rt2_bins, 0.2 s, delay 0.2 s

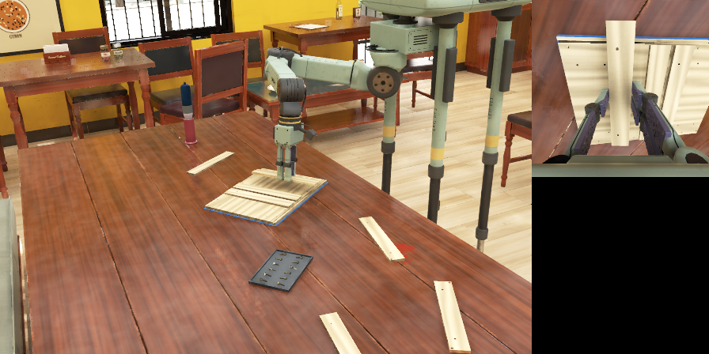R 663 149 53, 10 7 -99, 81 57 12, 35. Base. Camera 1301 1536 690, -35 -85 -39, -92 40 -5

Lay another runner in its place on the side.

0 137 127 124 129 128 128 198 128 128 128
